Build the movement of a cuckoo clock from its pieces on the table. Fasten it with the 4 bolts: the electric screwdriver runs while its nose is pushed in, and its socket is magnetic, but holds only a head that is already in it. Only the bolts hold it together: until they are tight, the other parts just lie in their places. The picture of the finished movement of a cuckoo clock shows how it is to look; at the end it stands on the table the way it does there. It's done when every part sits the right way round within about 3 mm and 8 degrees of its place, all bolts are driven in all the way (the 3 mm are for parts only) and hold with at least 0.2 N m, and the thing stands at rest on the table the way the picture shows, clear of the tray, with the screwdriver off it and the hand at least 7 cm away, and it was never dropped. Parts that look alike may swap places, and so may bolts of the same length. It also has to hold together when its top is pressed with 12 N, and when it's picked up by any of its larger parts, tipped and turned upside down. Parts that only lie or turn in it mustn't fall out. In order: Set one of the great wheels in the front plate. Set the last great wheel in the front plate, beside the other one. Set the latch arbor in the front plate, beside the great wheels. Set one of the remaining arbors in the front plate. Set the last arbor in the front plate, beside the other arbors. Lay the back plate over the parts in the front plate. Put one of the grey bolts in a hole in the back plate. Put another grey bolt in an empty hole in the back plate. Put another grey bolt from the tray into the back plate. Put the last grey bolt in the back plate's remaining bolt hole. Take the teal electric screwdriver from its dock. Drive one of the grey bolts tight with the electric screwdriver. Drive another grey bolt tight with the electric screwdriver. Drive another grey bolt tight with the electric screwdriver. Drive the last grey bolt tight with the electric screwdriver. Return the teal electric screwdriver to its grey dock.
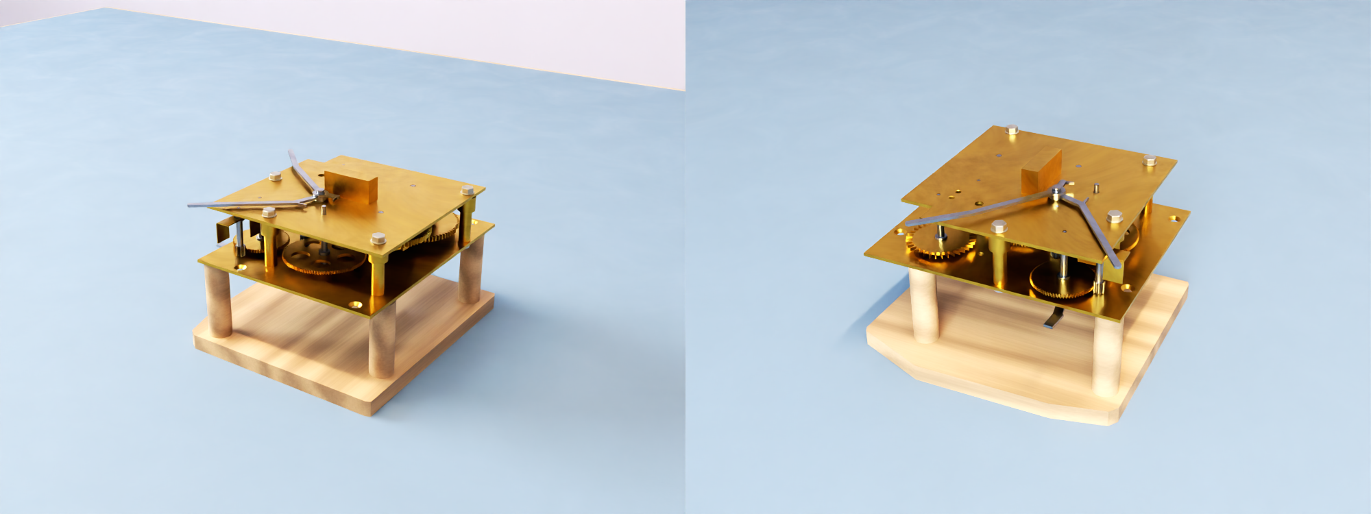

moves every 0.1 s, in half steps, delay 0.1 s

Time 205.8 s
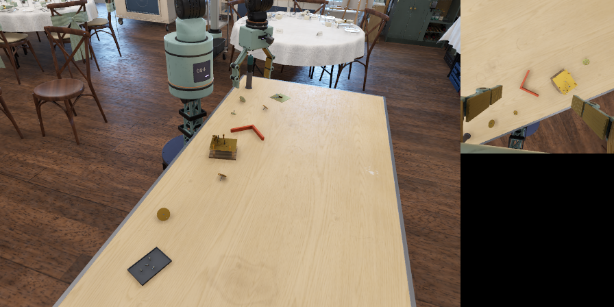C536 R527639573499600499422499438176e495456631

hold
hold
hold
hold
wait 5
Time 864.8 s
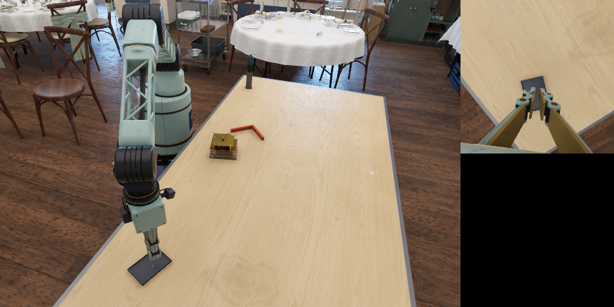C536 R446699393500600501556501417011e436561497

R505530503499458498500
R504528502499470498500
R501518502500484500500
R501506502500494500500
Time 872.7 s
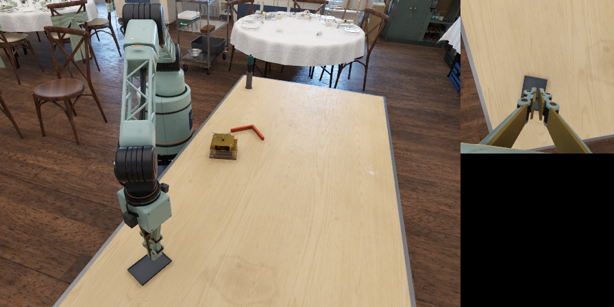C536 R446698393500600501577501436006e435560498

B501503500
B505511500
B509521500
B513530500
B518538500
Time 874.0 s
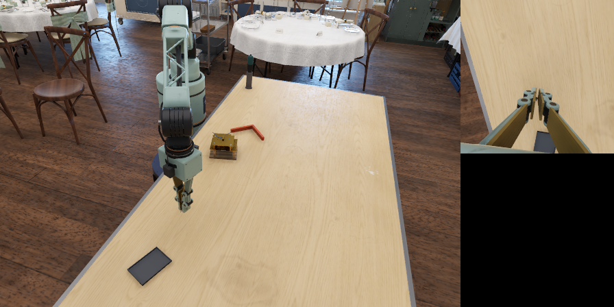C536 R466698448500600500577500436006e456559557

B523551500
B520545501
R499500498503500500500 B517538501
B514529500
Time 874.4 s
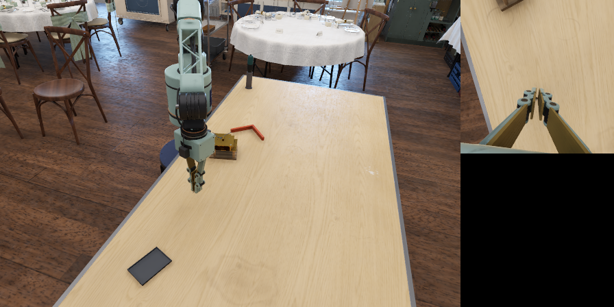C536 R474698471500600500577500436006e464559577

B509520500
R500502500 B504511500
hold
hold
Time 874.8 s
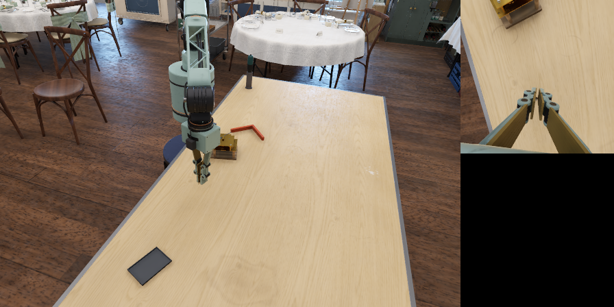C536 R477698479500600501577501436006e466560583

hold
hold
hold
hold
hold
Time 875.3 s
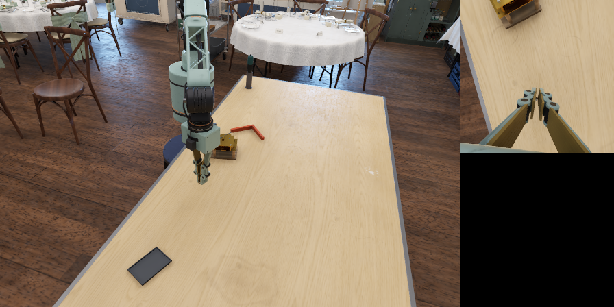C536 R477698478500600501577501436006e466560583

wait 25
R500492500
R500480500
R498474501500504500500
R500476503501508502500
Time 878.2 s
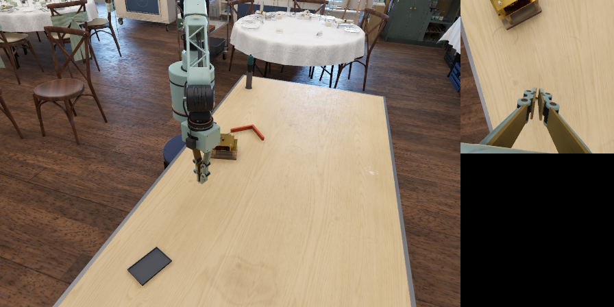C536 R477696478500600501577501436006e466558584

R501484504501508502500
hold
hold
hold
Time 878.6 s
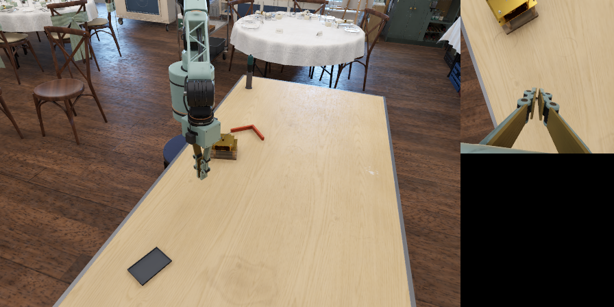C536 R477693479499600501574502432006e466557585

hold
hold
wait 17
R501496502500504500500
R503482510500518503500
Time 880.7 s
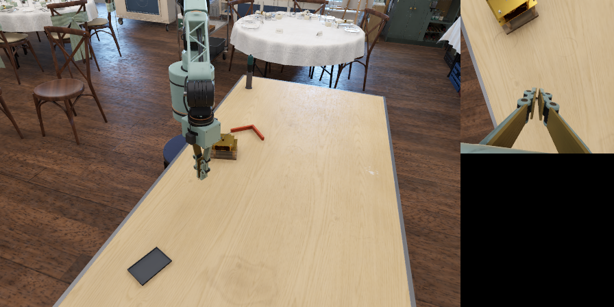C536 R477693479499600501573502431006e466557585

R505466519501532507500
R508456525501544510500
R510458528502554512500
R508460532502560512500
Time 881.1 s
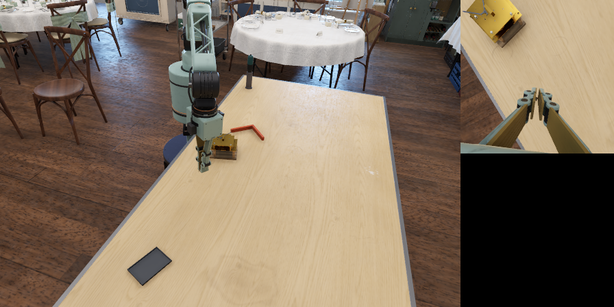C536 R478684484494600501547504412006e469550589

R508466532503560513500
R508470535502562514500
R510478534499562514500
R510482536497560515500
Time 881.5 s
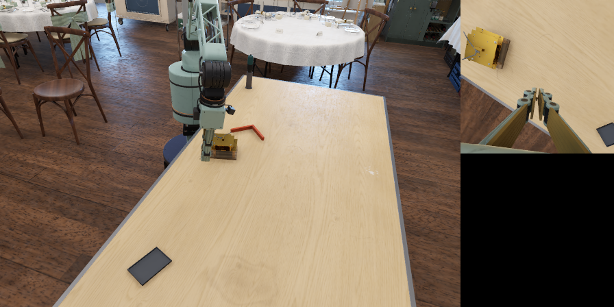C536 R480678491486599504501505400006e474544594

R511486535494562515500
R512492537494562515500
R510492536494560515500
R510494536493560516500
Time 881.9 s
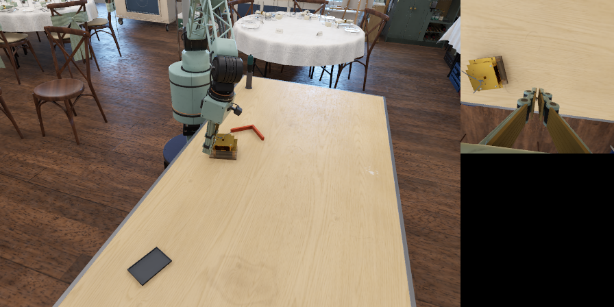C536 R482675499478597507456496410006e479540597

R511496535491560518500
R510498534489560517500
R510498534489560517500
R511498535487558516500
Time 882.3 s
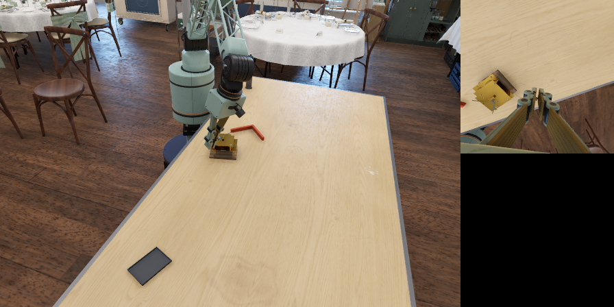C536 R484674507470595509422481440006e484539600

R510500534486558517500
R508500535484558518500
R510500534484558518500
R507500533483558520500
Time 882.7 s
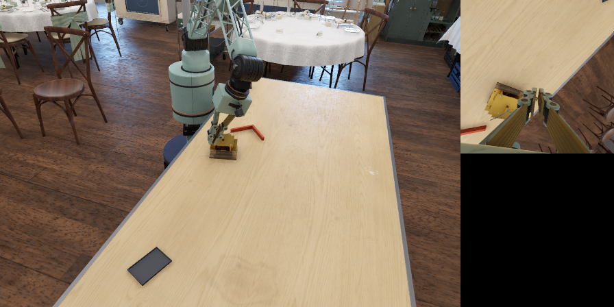C536 R486674515462592511408465482006e488537602

R510500534480558519500
R511500532480556519500
R510498534478556521500
R508500535478556521500
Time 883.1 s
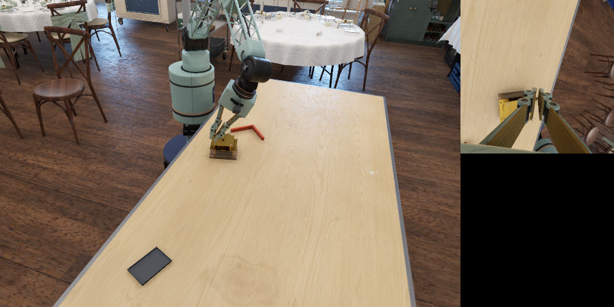C536 R488674522455588514417453529006e493537604

R511500535475554521500
R511502535475554521500
R509500539475554521500
R511500538474554522500
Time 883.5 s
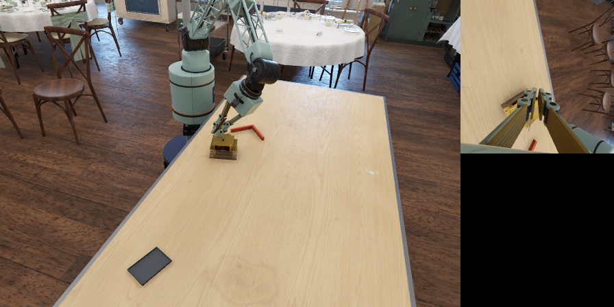C536 R490674530448584517445452568006e498537606

R511502538472552523500
R511504541472550523500
R512504542470550523500
R515506542468550524500
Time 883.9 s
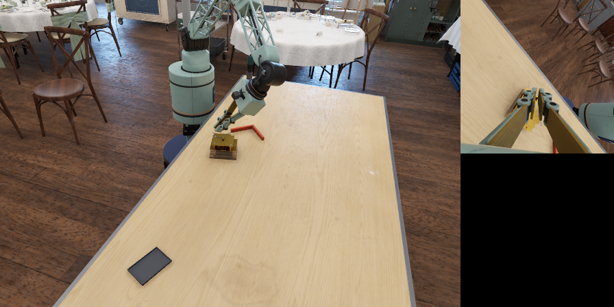C536 R493674539441579519483465592006e504537608

R513510544470550523500
R514514545470546523500
R512518545470542520500
R513520544474536519500
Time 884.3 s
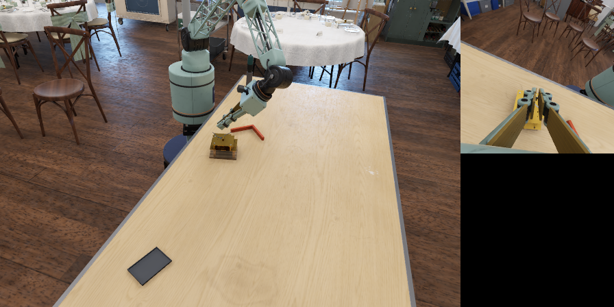C536 R496677549435573521520490597006e510538610

R510518536480528514500
R507512520490516506500
hold
hold
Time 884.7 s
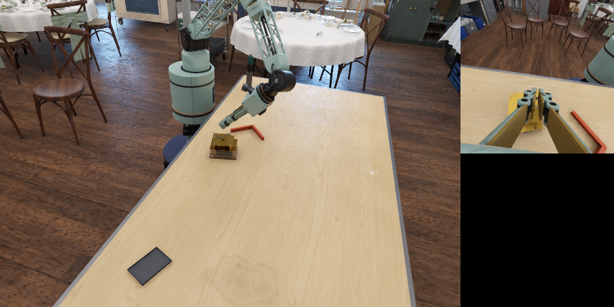C536 R497680554433571522533501594006e513539611

hold
hold
hold
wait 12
R501502502501500504500
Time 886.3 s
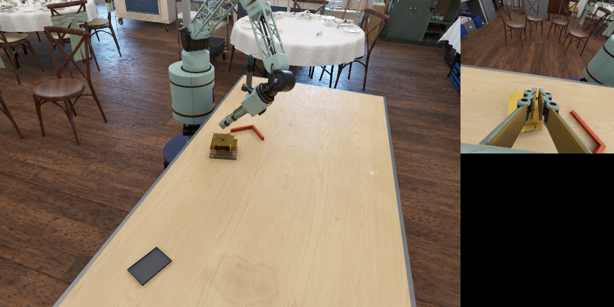C536 R497680554434571523533501594006e512539611

R505510503504500515500
R509520505510500528500
R512524505514500538500
R509524505513500541500
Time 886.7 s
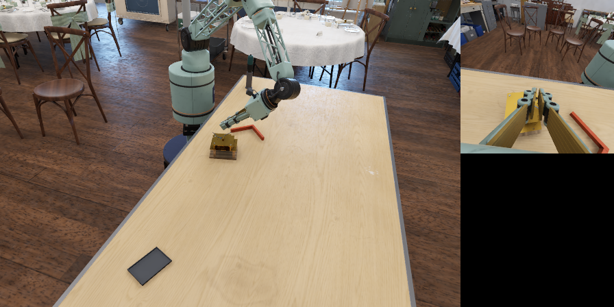C536 R499683555424558527534500594006e521552605

R507526505510498534500
R505528503508498522500
R501518502505498512500
hold
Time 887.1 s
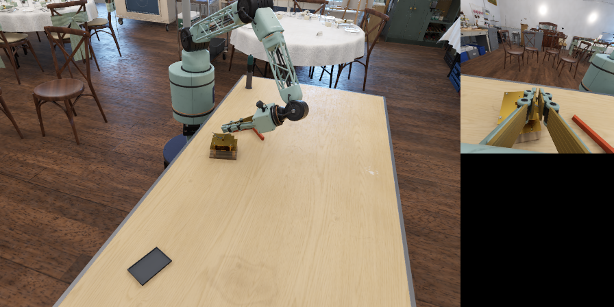C536 R500688555414542530533501594006e529568600

hold
R500500500499500498500
hold
R500500500
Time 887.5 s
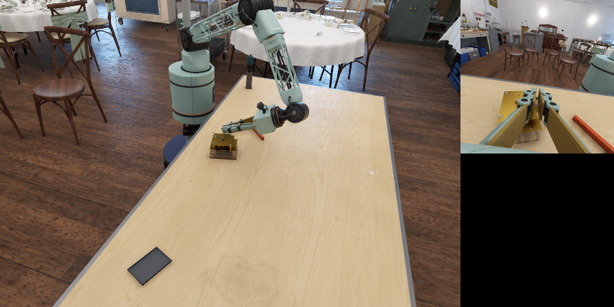C536 R500688556414543529533501594006e529567601

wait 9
R500502500
R500508500
R501512502
R501510502
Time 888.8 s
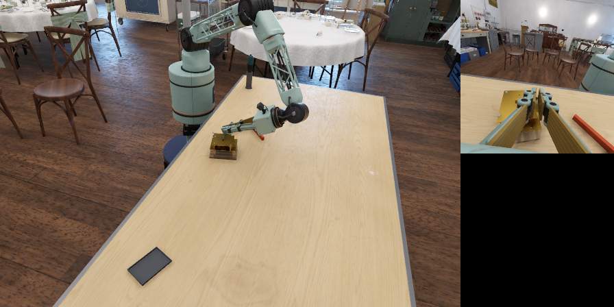C536 R500689556414543530533501594006e529568600

hold
R500502500
hold
hold
